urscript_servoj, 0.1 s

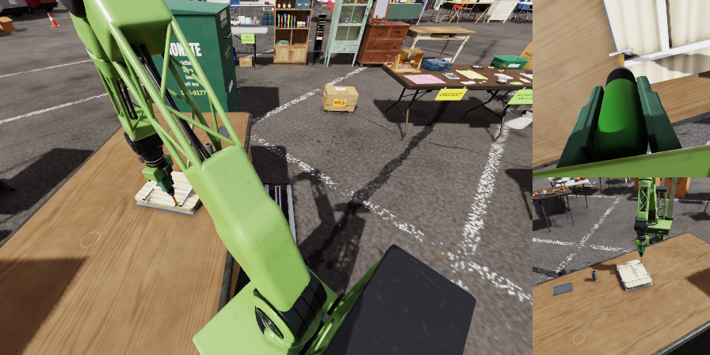R joints -3 32 125 1 24 -32, 689 38 166, 0 1 -100, 56 -83 0, 33. Torso joints 626. Base. Camera -2 138 790, 51 -49 -71, -70 -72 0
servoj([-0.0572, 0.5522, 2.1744, 0.0212, 0.4127, -0.5521])
rq_move(174)
set_torso([0.626])
set_base([0.000, 0.000, 0.0000])

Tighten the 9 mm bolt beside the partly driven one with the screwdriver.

servoj([-0.0577, 0.5552, 2.1749, 0.0186, 0.4100, -0.5487])
rq_move(254)
